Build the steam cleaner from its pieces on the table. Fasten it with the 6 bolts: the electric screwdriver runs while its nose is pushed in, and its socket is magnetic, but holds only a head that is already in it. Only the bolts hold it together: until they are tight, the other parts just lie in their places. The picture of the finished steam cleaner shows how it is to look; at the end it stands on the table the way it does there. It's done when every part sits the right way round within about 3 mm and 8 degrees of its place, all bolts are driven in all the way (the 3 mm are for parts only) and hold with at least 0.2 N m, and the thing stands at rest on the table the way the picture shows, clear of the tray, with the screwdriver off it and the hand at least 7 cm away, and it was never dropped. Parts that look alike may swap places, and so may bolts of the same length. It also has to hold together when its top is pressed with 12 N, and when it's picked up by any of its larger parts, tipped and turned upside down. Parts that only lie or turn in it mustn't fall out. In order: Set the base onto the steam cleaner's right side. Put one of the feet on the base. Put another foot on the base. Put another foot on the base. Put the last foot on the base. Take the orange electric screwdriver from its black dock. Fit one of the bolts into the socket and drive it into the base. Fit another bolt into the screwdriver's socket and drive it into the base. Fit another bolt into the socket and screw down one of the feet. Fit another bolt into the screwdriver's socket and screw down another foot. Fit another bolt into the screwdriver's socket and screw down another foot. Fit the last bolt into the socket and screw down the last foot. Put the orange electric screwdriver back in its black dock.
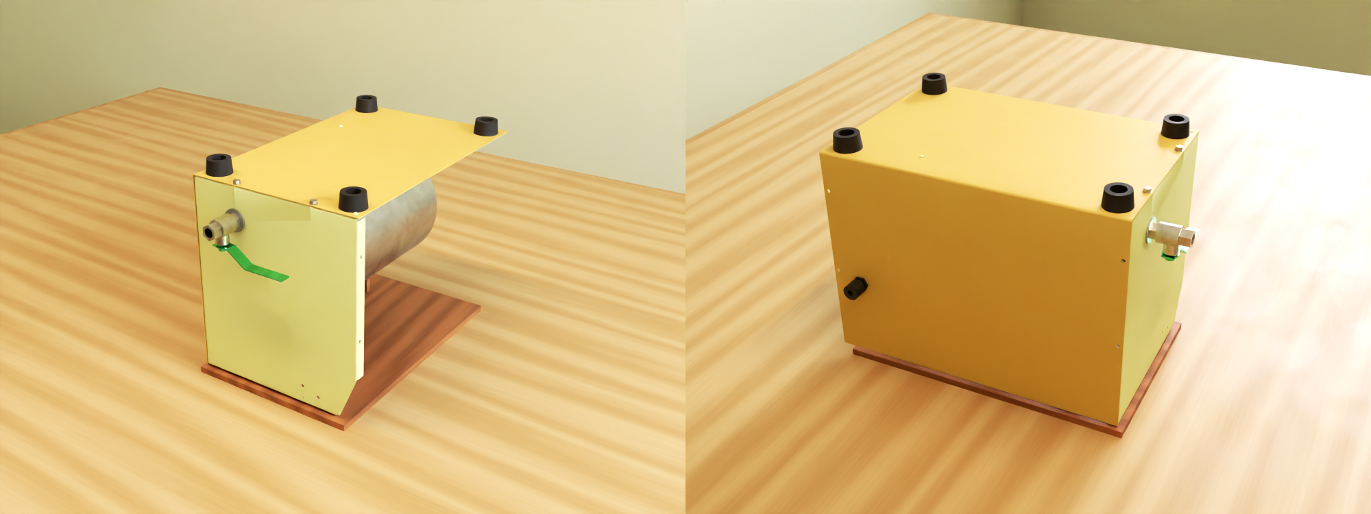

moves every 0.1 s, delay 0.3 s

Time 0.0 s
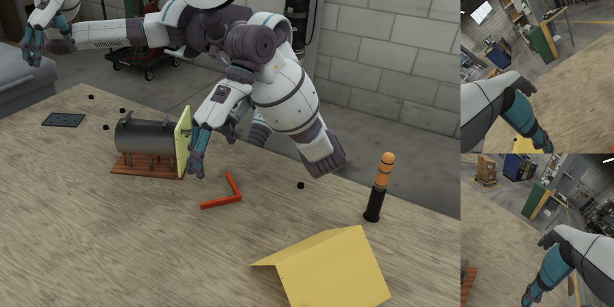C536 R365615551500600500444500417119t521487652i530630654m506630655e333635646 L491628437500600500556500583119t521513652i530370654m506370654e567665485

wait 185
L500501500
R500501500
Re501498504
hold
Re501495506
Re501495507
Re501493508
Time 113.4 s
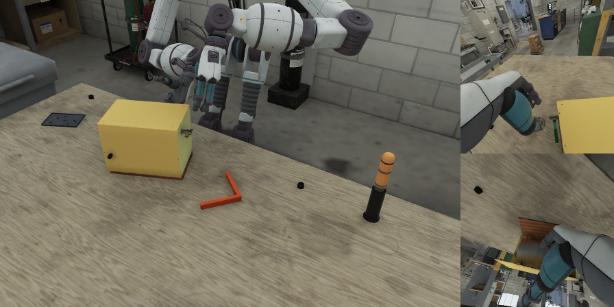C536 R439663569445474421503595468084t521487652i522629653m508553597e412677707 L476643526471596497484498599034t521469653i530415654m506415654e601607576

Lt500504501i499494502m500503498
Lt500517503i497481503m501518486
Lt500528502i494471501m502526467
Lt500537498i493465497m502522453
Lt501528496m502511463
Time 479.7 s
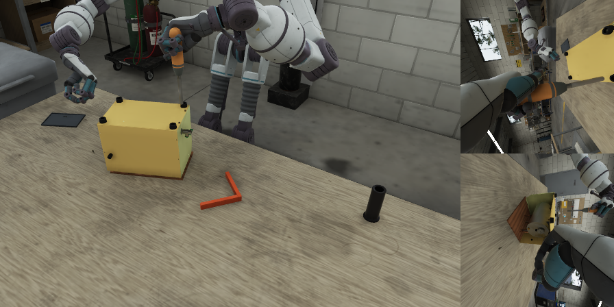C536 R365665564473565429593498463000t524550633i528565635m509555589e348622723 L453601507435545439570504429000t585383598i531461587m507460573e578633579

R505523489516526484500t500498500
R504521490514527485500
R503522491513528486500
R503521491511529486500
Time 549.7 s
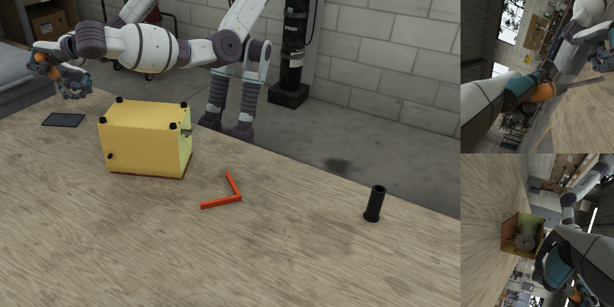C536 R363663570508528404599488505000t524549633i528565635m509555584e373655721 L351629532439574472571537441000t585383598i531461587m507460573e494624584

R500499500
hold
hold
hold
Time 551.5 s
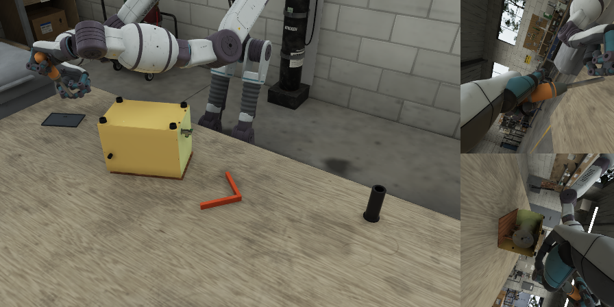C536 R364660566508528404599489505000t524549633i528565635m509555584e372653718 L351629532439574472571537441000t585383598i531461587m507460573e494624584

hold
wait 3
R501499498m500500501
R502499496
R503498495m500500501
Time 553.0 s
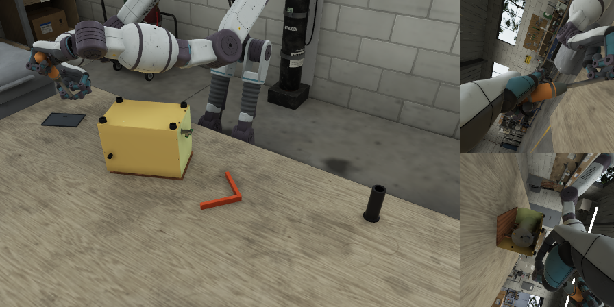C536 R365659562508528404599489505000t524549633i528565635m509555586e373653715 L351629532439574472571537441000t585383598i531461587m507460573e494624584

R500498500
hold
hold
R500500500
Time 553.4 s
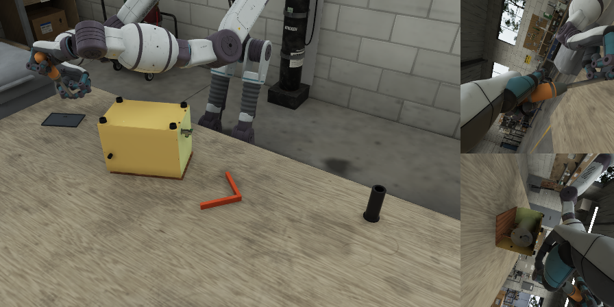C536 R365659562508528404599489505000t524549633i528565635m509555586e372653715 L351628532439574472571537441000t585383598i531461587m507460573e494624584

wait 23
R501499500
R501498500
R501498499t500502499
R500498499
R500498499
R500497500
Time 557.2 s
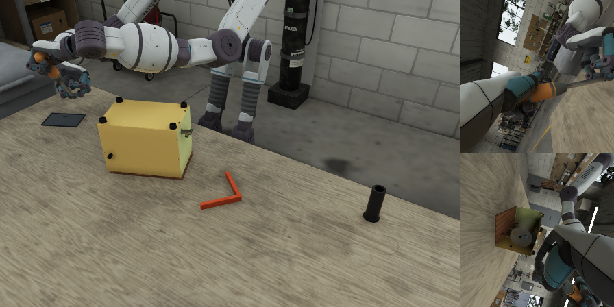C536 R365658562508528404599489505000t524549633i528565635m509555586e372653714 L351628532439574473571537440000t585383598i531461587m507460573e493624584

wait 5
R501500500
hold
R500500499
hold
R500500498
R500500498501500500500
R500499499507500499500
R499497500513500498500
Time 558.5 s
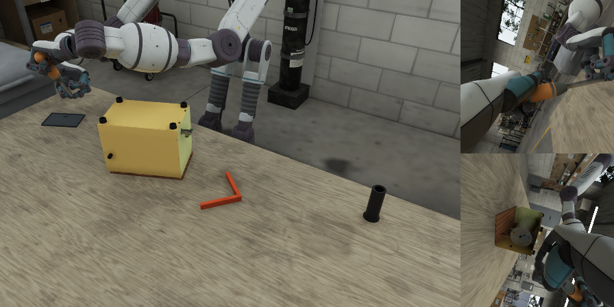C536 R365658562508528404599489505000t524549633i528565635m509555586e372653714 L351628532439574473571537440000t585383598i531461587m507459573e493624584

R500496501516500498500
R500497501517501497500
R500497500517501497500
R499497500516501498500
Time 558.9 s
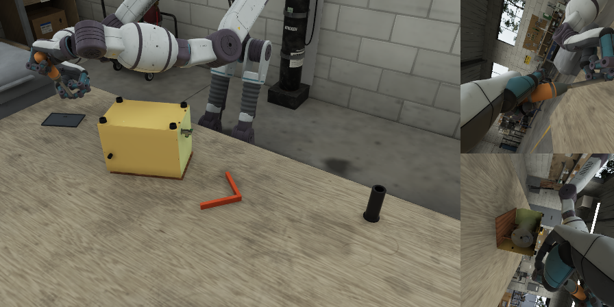C536 R365658561508537408599487503000t524549633i528565635m509555586e370650713 L351628532439574473571537440000t586383598i531461587m507459572e493624584

R500497500510500499500
Rt500503498
R500499500t500502499m500500499
hold
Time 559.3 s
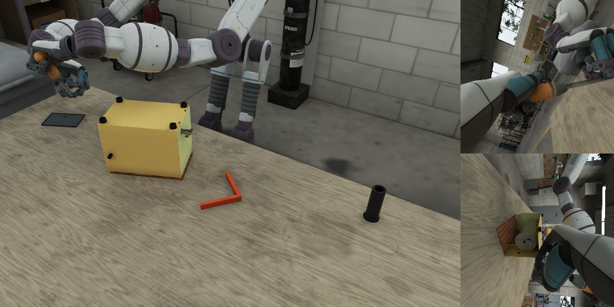C536 R365658562509558419598483498000t524549633i528565635m509555586e363642709 L351628532439574473571537440000t586383598i531461587m507459572e493624584

Rm499500500
Rm500500501
hold
hold
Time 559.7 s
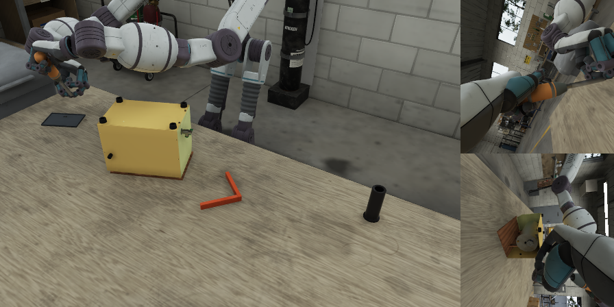C536 R365658562509561421598482498000t524549633i528565635m509555585e363641708 L351628532439574473571537440000t586383598i531461587m507459572e493624584

R500499500500502501500
R501500500500504502500
R502500500501507504500
R502499500501510506500e494496515
R502499500501512507500
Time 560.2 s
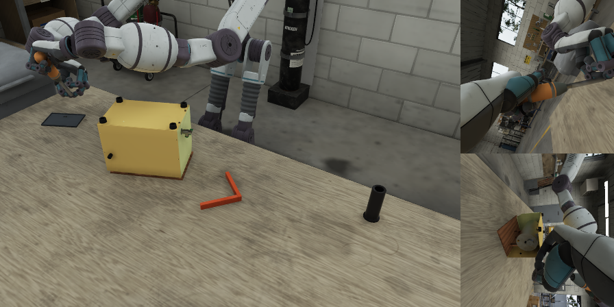C536 R365658562507561421598483496000t524549633i528565635m509555586e363641709 L351628532439574473571537440000t586383598i531461587m507459572e493624584

R502501501501512507500
R502501500500512507500
R502501500500511507500
R502500501500508505500
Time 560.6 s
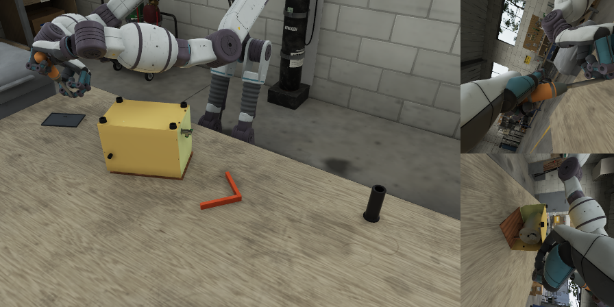C536 R365658562487562423597494478000t524549633i528565635m509555586e360640716 L351628532439574473571537440000t586383598i531461587m507459572e493624584

hold
Rt500503499
hold
hold
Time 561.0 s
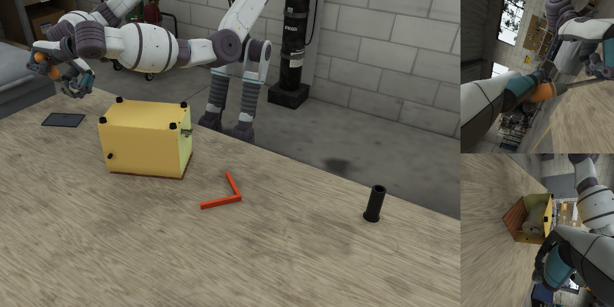C536 R365658562474561425594500467000t524549633i528565635m509555586e360639719 L351628532439574472571537440000t586383598i531461587m507459572e493624584

R500500500
R500500500500501501500
R501499499500503503500
R502499499501506504500
R501499499501509505500
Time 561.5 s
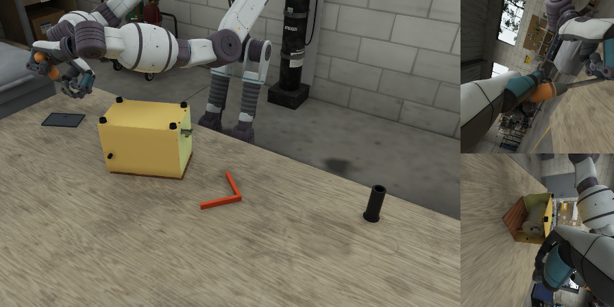C536 R365659562473561425594501467000t524550633i528565635m509555586e360639719 L351628532439574472571537440000t586383598i531461587m507459572e493624584

R502499499501511507500
R502499499500512507500
R502499499500512507500
R502499499501512508500
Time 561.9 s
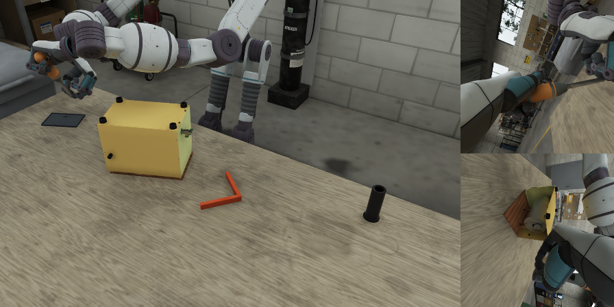C536 R365658562462560429590507458000t524550633i528565634m509555586e360639719 L351628532439574472571537440000t586383598i531461587m507459572e493624584

R501499500501511507500
R501499500
Rt500503498m500500499
hold
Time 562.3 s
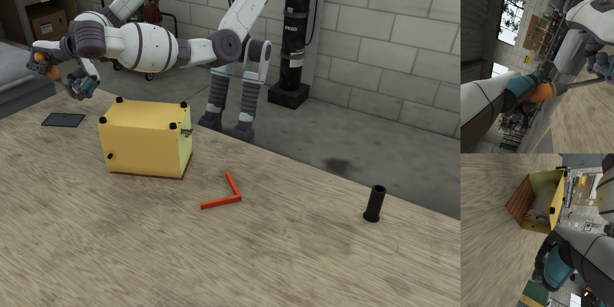C536 R365658562444555438580517443000t524550633i528565634m509555586e363643718 L351628532439574472571537440000t586383598i531461587m507459572e493624584

hold
Rt500503499
Rm500500501
hold
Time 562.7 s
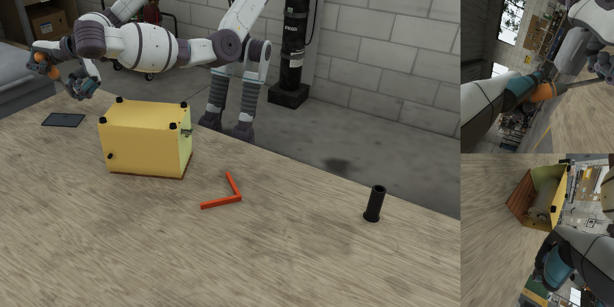C536 R365658562441554440578518440000t524550633i528565634m509555585e364645717 L351628532439574473571537440000t586383598i531461587m507459572e493624584

Rm500500499
hold
Rm500500498
R500501500m500500498
R500502501m500500498
R500504503t500502499
R500506504i500498500
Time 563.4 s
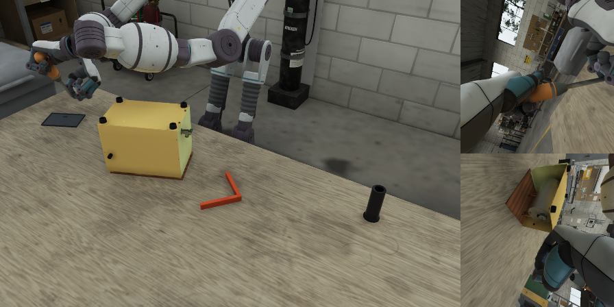C536 R365658562441554440578518440000t524550633i528565634m509555584e364645717 L351628532439574473571537440000t586383598i531461587m507459572e493624584

R500508505
R501508505 L501498500501500499500
R501506504t501503498
R500504503t501503499m500500501
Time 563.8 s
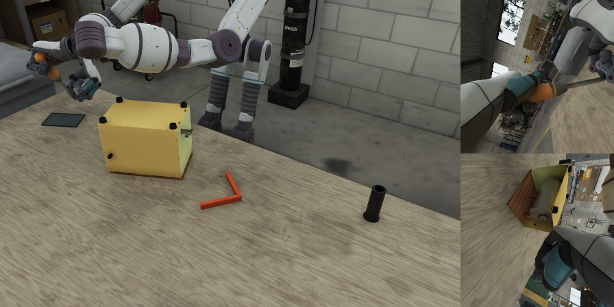C536 R365660563441554440578518440000t524550633i528564635m509555582e365645718 L351629532439574472571537440000t586383598i531461587m507459572e493624584

R500502502m500500502
hold
Rt501502499m500500502
R500500500m500500502
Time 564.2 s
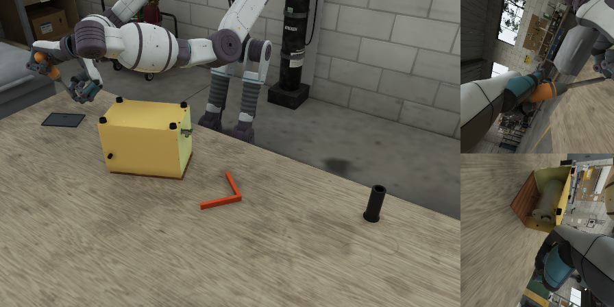C536 R365663565441555440578519440000t524550633i528564635m509555583e365646720 L351628532439574473571537440000t586383598i531461587m507459572e493624584

Rm499500502
Rm499500502
hold
Rm500500501
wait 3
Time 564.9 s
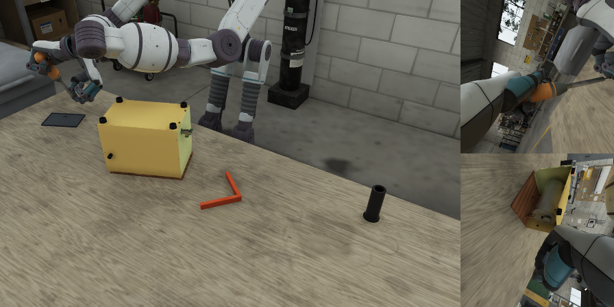C536 R365663565441555440578518440000t524551633i528564635m508554587e365646720 L351628532439574473571537440000t586383598i531461587m507459572e493624584

hold
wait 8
R506501507t501501499i500501500m500500501 L501491501
R512503517t500496499i499505500m500500503 L502480502
R506507527501505496500t500492500i499509500 L508468505497500498500
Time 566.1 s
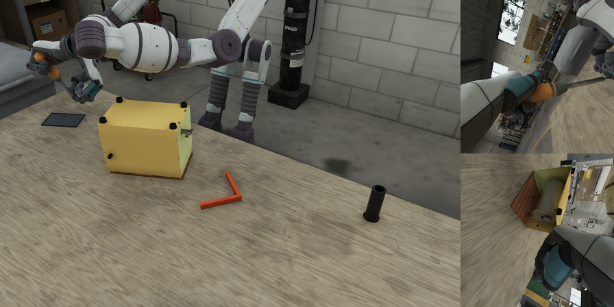C536 R365663565441555440578518440000t524551633i528564635m508554587e365646720 L351628532439574473571537440000t586383598i531461587m507459572e493624584

R492513532504512490500t500492500i499509500m500500503 L515460508492500497500
R478519532506516485500m500500503 L519457509489500496500
R468522530507519482500 L521459509488501495500
R464523529507520480500m500500502 L524467511488501495500
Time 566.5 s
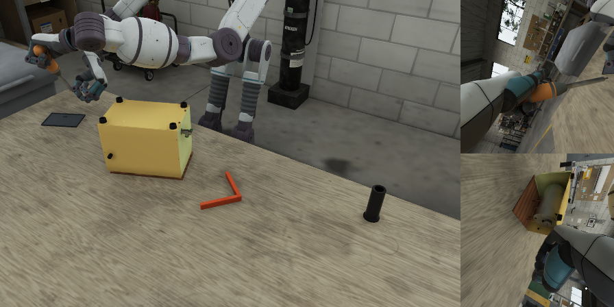C536 R367664571441556442577517438000t524547633i527569635m509554589e366647726 L353621532440574471572535440000t586383598i531461587m507459572e495622582

R463523529507520480500e504503514 L528476512488501495500
R463522530507521480500 L535489515488500495500
R464521530507521479500 L540498518488500495500
R463522530506520479500 L541511519489501495500
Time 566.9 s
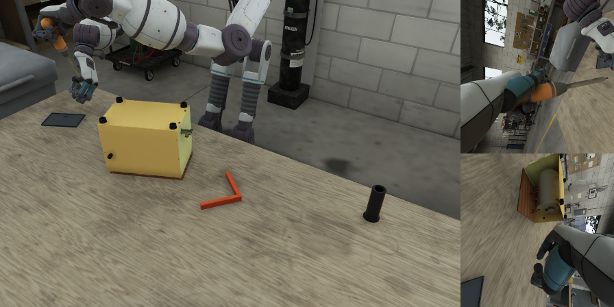C536 R355674586446576464561505421002t524542633i527575635m509554593e367648735 L362604536443571458573519434000t586383598i531461587m507459572e503618576

R461524530506520479500 L537521517489501495500
R460524530506520479500 L529528512491500495500
R460523530505520478500 L519527508493500496500
R466520526504516482500 L510521505
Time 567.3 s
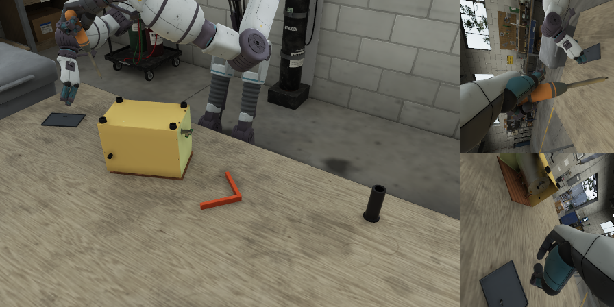C536 R340684600466593485535498406002t524542633i527575635m509554593e368649740 L378603543447564445573502432000t586383598i531461587m507459572e518622573

R476515518503512487500 L504514503
R487507509502507493500 L501507501
R496502503 L501503500
hold
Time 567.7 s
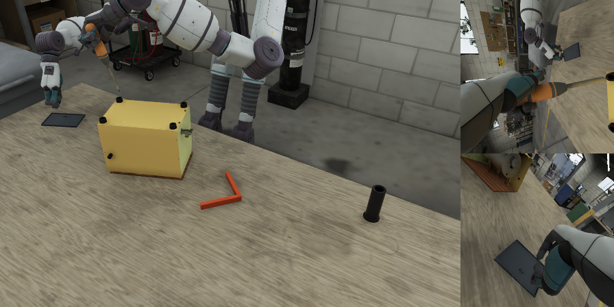C536 R326695613494600498507498400002t524542633i527575635m509554593e368648743 L387613547449560438573491432000t586383598i531461587m507459572e529629574

hold
R500500500 L500499500500500499500
hold
hold
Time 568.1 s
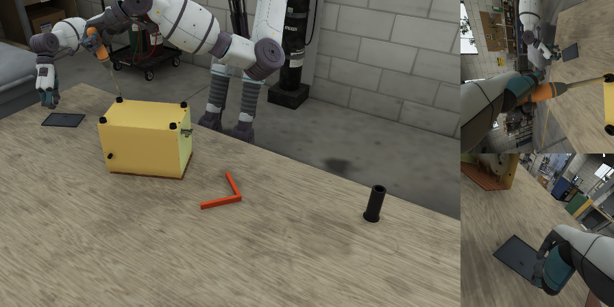C536 R322697615501600500500500400002t524542633i527575635m509554593e368648743 L388615547450560438573491432000t586383598i531461587m507459572e530630575

hold
hold
hold
hold
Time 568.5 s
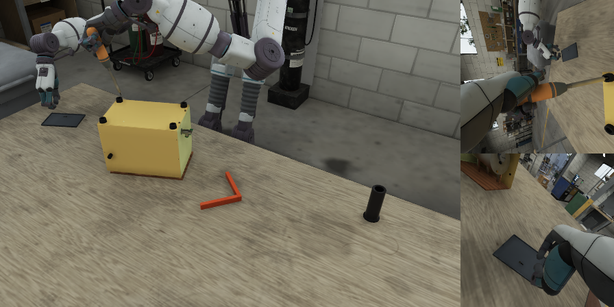C536 R322697615500600500501500400002t524542633i527575635m509554593e368648743 L388615547450560438573491432000t586383598i531461587m507459572e529630574

L500499501
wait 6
L500501500
L499504500
L498505500
L498505500
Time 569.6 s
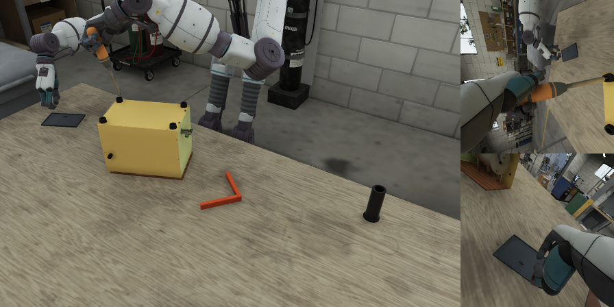C536 R322697615500600500501500400002t524542633i527575635m509554593e368648743 L388615547450560438573491432000t586383598i531461587m507459572e529630574

L498505500
L498506501
L499506501
L500506500
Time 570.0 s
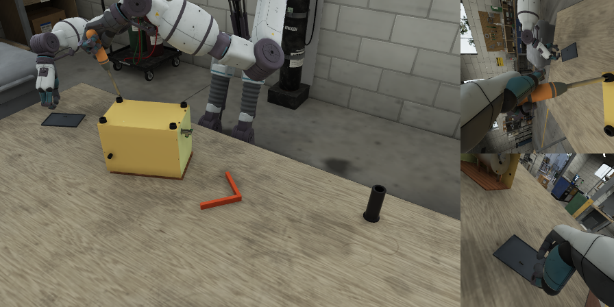C536 R322697615500600500501500400002t524542633i527575635m509554593e368648743 L387618546450560438573491432000t586383598i531461587m507459572e529631575

L501504500
hold
L500502500
R500500500
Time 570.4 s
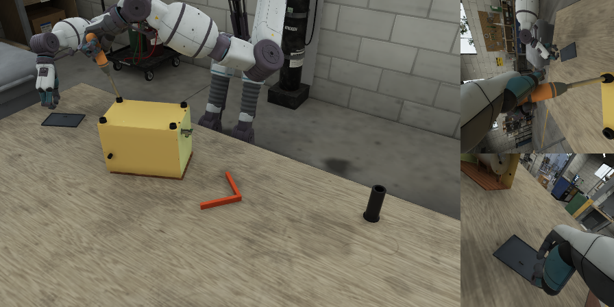C536 R322697615500600500501500400002t524542633i527575635m509554593e368648743 L386620547450560438573491432000t586383598i531461587m507459572e529632576

L500501500
L500500500
hold
L499500500
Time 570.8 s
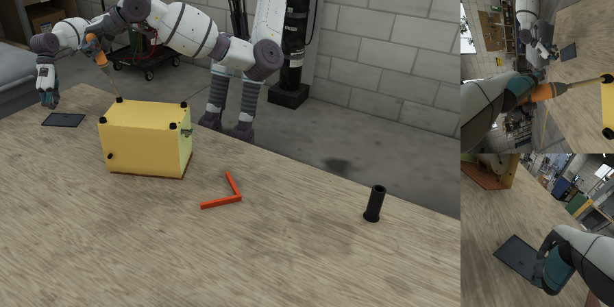C536 R322697616500600500501500400002t524542633i527575635m509554593e368648743 L386620547450560438573491432000t586383598i531461587m507459572e529632576

hold
L499499500
L498499500
hold
L499500500
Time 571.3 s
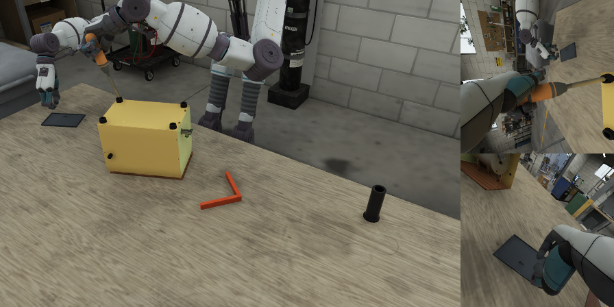C536 R322697616500600500501500400002t524542633i527575635m509554593e368648743 L386620547450561438573490432000t586383598i531461587m507459572e529631576

L499500500
L502498500500500502500
L506496501500500504500
L510497502500500505500
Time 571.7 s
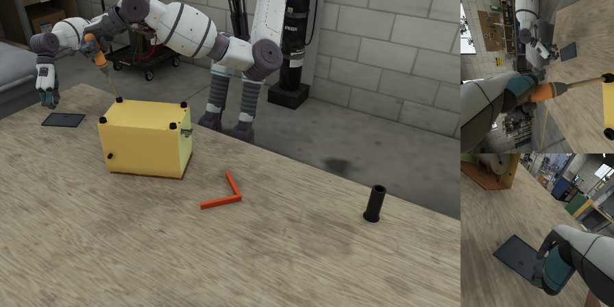C536 R322697616500600500501500400002t524542633i527575635m509554593e368648743 L385620546450560438573490432000t586383598i531461587m507459572e528631576

L511497502499500506500
L511497502499500506500
L511498502500500506500
L511497501500500506500
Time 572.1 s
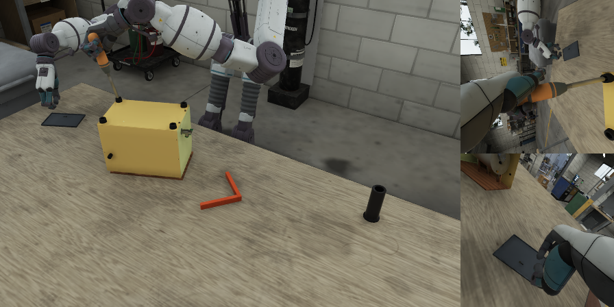C536 R322697616500600500501500400002t524542633i527575635m509554593e368648743 L388619547446556437573495432000t586383598i531461587m507459572e532634577

L510498502499501506500
L510498502499500506500
L511499502499500506500
L508499501500500504500
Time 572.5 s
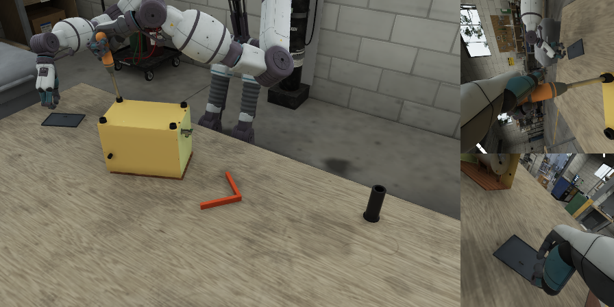C536 R322697616500600500501500400002t524542633i527575635m509554593e368648743 L392618547441550437574501432000t586383598i531461587m507459572e539638579

hold
L501500500
L500501500
hold
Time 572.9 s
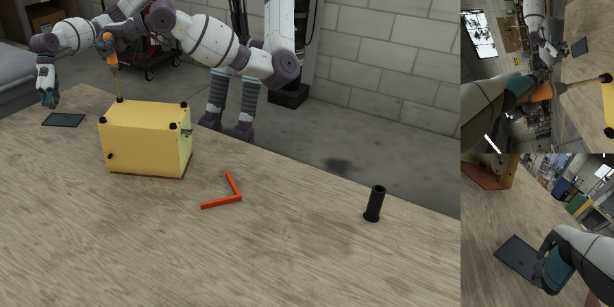C536 R322697616500600500501500400002t524542633i527575635m509554593e368648743 L396617548438545436573506432000t586383598i531461587m507459572e545642582

hold
hold
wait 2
Le520470478
L500501500500500500500
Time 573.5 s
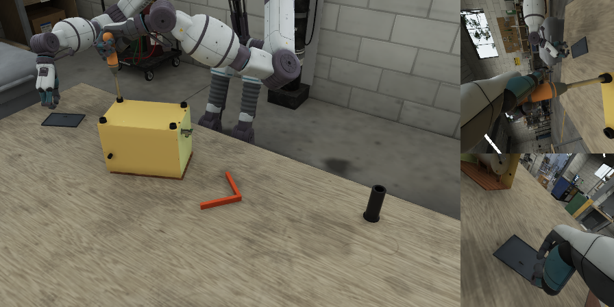C536 R322697616500600500501500400002t524542633i527575635m509554593e368648743 L396618548438545436573506432000t586383598i531461587m507459572e545642582

L502500498
L500502501
hold
hold
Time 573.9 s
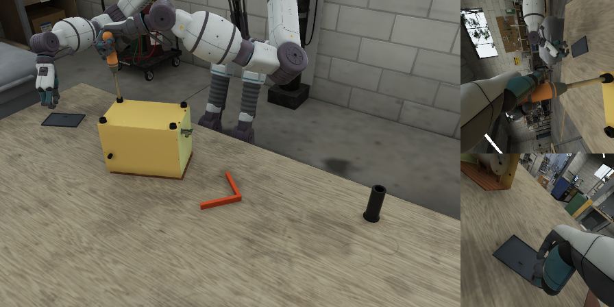C536 R322696616500600500501500400002t524542633i527575635m509554593e368647743 L396618548438545436574505432000t586383598i531461587m507459572e550634576

hold
hold
hold
L500499499
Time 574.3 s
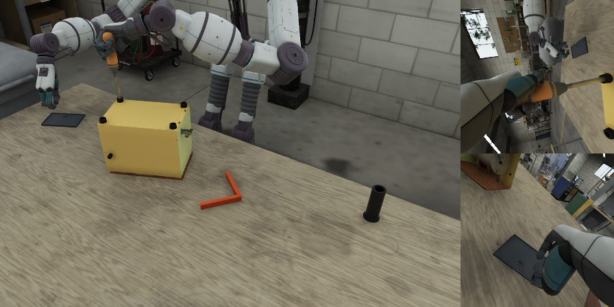C536 R322697616500600500501500400002t524542633i527575635m509554593e368648743 L396618548438545436573505432000t586383598i531461587m507459572e550635576

L500499498
L500499498
L501499499
hold
L501500501
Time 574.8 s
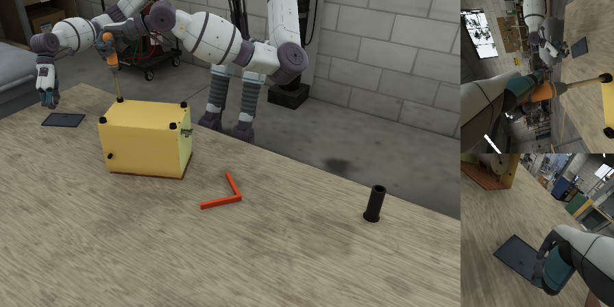C536 R322697616500600500501500400002t524542633i527575635m509554593e368648743 L396618547438545436573506432000t586383598i531461587m507459572e550635576

L501500502
L500500502
hold
L498501501
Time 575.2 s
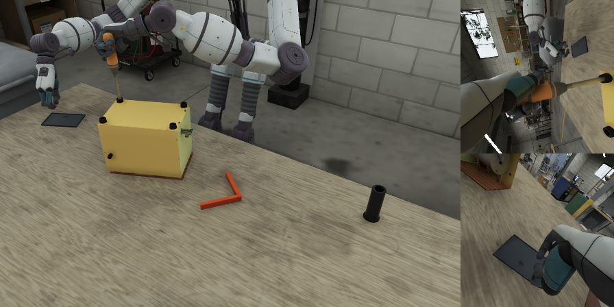C536 R322697616500600500501500400002t524542633i527575635m509554593e368647743 L396618547438545436573506432000t586383598i531461587m507459572e550635576

L498500500
L498500499
L498500498
L499500497
